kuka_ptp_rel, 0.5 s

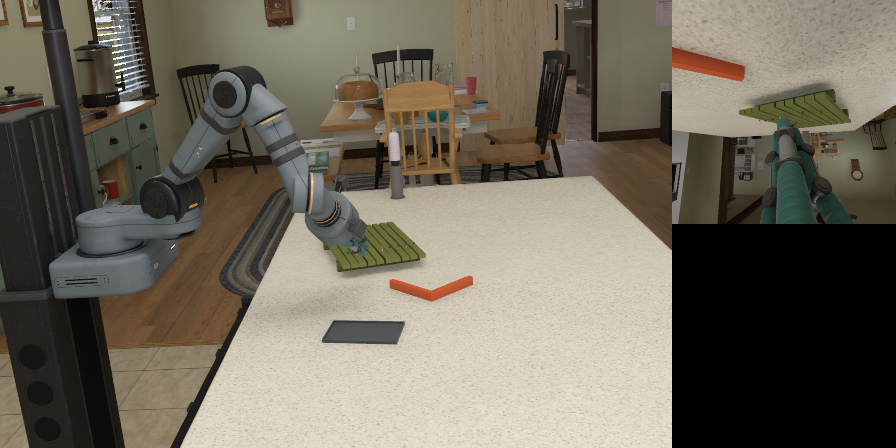R joints 8 13 35 121 53 66 -32, 594 79 102, 26 74 -62, -82 -16 -54, 5. Torso joints 648. Base. Camera 714 -1600 631, -10 96 -27, 99 8 -8

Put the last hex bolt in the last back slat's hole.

PTP_REL {A1 -4.54, A2 3.18, A3 11.25, A4 10.26, A5 11.79, A6 15.39, A7 -57.21}
GRIP(0.4)
